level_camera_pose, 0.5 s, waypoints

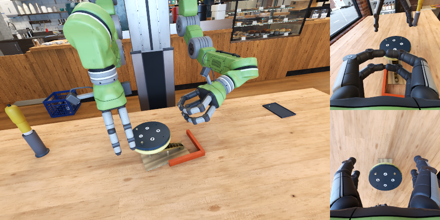R -147 272 340, 0 100 0, -40 0 92, 126, tips 18 -74 146, 18 74 147, -18 74 147, -18 -74 147. L 35 267 385, -83 36 -43, -39 18 90, 0, tips 18 9 129, 18 -8 129, -18 -9 130, -18 9 130. Base. Camera 437, -4 53 85, 100 7 0
R463568335500600500460500592126t500500500i500500500m500500500r500500500 L509567346417536457461518590000t500500500i500500500m500500500r500500500 B500500500

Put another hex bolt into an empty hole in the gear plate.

L492569337410519462461500592000t500501500m500502499r500498499
